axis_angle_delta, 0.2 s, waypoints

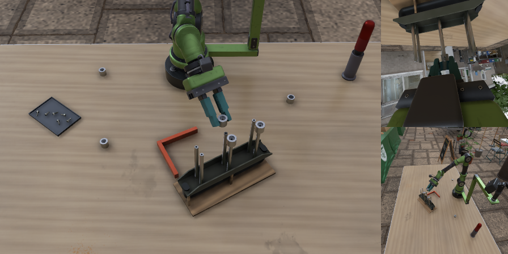R 401 86 220, 66 38 -64, -50 86 0, 23. Camera 1025 34 956, -63 -2 -78, -1 100 -2

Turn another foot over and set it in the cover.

position: 1.0 0.5 0.0; rotation: -0.48 -0.01 0.88 0.9; gripper: 1.3
